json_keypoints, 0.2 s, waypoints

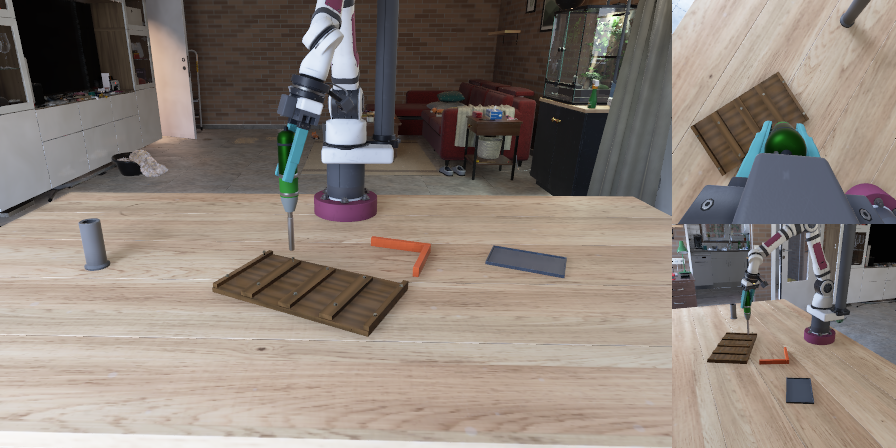R 377 -107 201, 14 -29 -95, -90 -44 1, 34. Camera 1231 17 410, -94 -3 -34, -3 100 0
{"arm": {"points": [361.0, -71.6, 314.2, 401.9, -94.9, 200.5, 352.8, -118.7, 200.8]}}

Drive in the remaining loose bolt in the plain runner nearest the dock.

{"arm": {"points": [354.5, -71.3, 306.2, 392.4, -98.5, 193.3, 351.0, -117.7, 193.3]}}
